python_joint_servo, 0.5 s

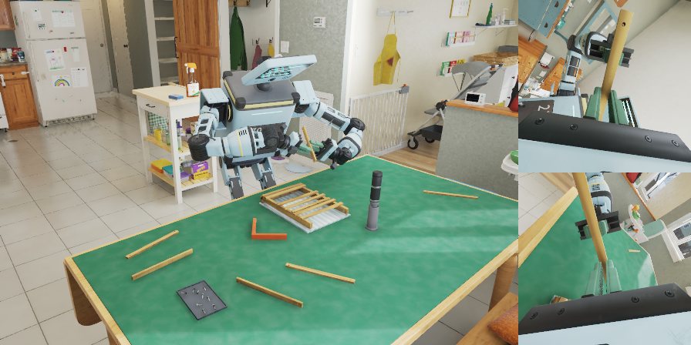R joints 102 32 -75 109 -79 38 94, 471 66 201, 1 91 -42, 51 36 78, 7. L joints 70 58 -65 112 11 51 -6, 419 113 210, -1 -91 42, 50 36 79, 15. Torso joints 359. Base. Camera 1997 -847 804, -85 37 -37, 40 91 0
right.servo_j([1.788, 0.566, -1.312, 1.908, -1.380, 0.659, 1.645])
right.gripper.move(0.007)
left.servo_j([1.222, 1.009, -1.138, 1.953, 0.198, 0.896, -0.106])
left.gripper.move(0.015)
torso.move(0.359)
base.move(0.000, 0.000, 0.000)

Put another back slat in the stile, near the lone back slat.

right.servo_j([1.787, 0.555, -1.321, 1.908, -1.397, 0.650, 1.659])
right.gripper.move(0.009)
left.gripper.move(0.000)
